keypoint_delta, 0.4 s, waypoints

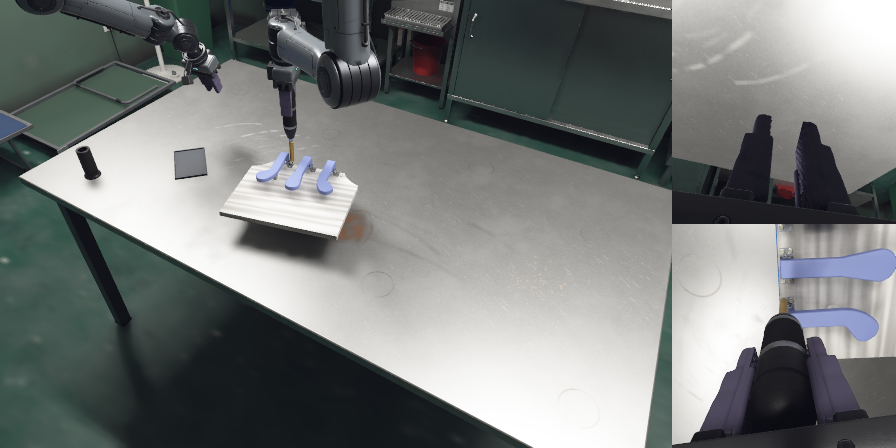R -117 634 1132, -1 100 0, -14 0 -99, 36. L -373 716 1403, 17 91 39, -92 0 39, 22. Base. Camera 900, 1 68 74, 100 -1 0

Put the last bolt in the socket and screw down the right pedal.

R498502500494499465505499537 L500500500 B500500500
